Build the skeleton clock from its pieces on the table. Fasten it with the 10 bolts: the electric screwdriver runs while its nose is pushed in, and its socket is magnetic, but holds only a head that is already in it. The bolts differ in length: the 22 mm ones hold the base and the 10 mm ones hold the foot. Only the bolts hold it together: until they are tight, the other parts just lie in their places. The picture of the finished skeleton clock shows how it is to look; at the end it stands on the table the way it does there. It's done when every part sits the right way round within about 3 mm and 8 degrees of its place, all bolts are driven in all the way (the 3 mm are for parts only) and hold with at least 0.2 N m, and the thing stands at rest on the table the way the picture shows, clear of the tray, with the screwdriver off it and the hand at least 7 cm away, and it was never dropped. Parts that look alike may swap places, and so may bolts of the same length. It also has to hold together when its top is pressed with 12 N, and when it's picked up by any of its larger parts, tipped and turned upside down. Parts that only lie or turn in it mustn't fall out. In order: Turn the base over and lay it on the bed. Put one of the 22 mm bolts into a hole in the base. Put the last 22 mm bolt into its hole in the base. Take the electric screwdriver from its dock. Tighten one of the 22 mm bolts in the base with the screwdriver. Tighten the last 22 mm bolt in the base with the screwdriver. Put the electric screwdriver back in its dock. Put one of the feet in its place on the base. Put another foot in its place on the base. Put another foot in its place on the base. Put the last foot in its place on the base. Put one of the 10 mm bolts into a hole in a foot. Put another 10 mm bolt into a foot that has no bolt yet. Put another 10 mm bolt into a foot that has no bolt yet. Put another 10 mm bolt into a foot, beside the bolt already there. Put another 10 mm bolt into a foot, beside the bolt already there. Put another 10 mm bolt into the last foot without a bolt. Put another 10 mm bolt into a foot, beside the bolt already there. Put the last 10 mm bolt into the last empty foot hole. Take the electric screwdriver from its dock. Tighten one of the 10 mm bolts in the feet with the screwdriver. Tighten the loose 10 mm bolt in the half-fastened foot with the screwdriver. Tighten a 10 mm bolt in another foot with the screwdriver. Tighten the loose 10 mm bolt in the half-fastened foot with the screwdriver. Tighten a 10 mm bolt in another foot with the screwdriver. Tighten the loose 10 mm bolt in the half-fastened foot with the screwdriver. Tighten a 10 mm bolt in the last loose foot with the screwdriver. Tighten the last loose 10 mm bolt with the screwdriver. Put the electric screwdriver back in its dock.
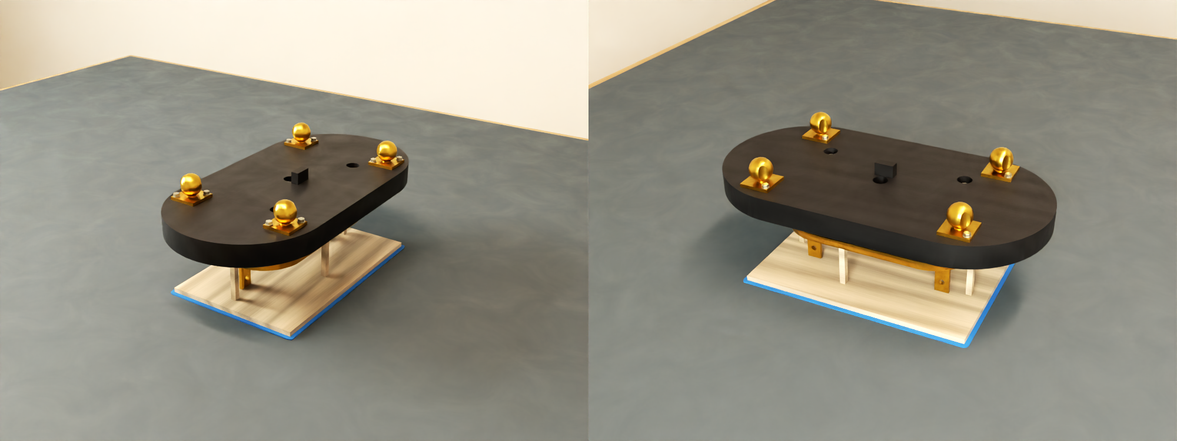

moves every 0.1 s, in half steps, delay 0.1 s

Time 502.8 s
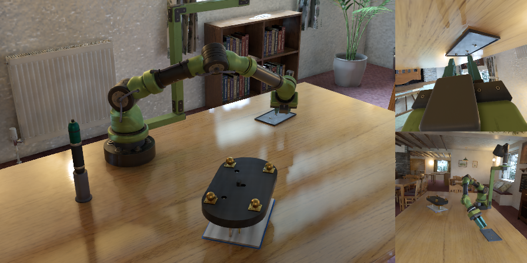C524 R579668666508566575401500511030e511595587

R527512568516486497500
R520510553512490498500
R515508536508494498500
R510504520504496499500
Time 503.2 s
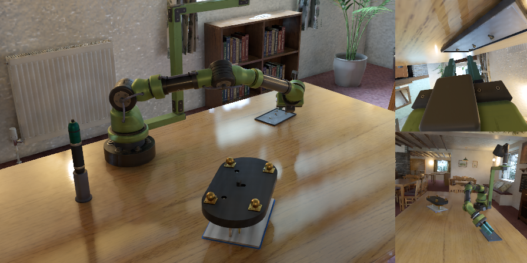C524 R584670680502558582400500502030e517611598

R506502509502498500500
R502500502
hold
hold
